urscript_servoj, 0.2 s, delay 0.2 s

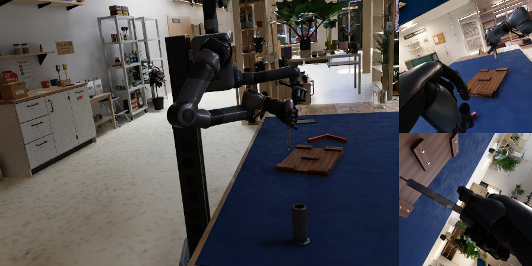R joints -35 36 -38 135 -64 -63 -1, 365 -262 208, 45 -82 -34, 84 52 -14, 0, tips 68 95 79, 23 31 74, 6 27 63, -12 25 61. L joints 9 48 -5 89 115 -89 -59, 455 259 171, -28 -51 -82, -30 85 -43, 0, tips 17 -37 107, 25 -56 109, 6 -44 75, -13 -40 67. Torso joints 727. Base. Camera 112 -1692 576, -10 96 -25, 99 7 -11
servoj([-0.6023, 0.6253, -0.6710, 2.3564, -1.1137, -1.0918, -0.0125]) # right
rq_move(255) # right
set_thumb([0.068, 0.095, 0.079]) # right
set_index([0.023, 0.031, 0.074]) # right
set_middle([0.006, 0.027, 0.063]) # right
set_ring([-0.012, 0.025, 0.061]) # right
servoj([0.1628, 0.8414, -0.0797, 1.5616, 2.0109, -1.5587, -1.0345]) # left
rq_move(255) # left
set_thumb([0.017, -0.037, 0.107]) # left
set_index([0.025, -0.056, 0.109]) # left
set_middle([0.006, -0.044, 0.075]) # left
set_ring([-0.013, -0.040, 0.067]) # left
set_torso([0.727])
set_base([0.000, 0.000, 0.0000])

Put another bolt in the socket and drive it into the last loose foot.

servoj([-0.7707, 0.7032, -0.6304, 2.2819, -1.3314, -1.0669, 0.2986]) # right
set_thumb([0.067, 0.095, 0.079]) # right
set_index([0.023, 0.031, 0.068]) # right
set_middle([0.006, 0.031, 0.060]) # right
set_ring([-0.012, 0.028, 0.055]) # right
servoj([0.2077, 0.8999, -0.1517, 1.5316, 1.9341, -1.5328, -0.7775]) # left
set_thumb([0.017, -0.036, 0.107]) # left
set_index([0.025, -0.057, 0.109]) # left
set_base([0.000, 0.000, 0.0005])
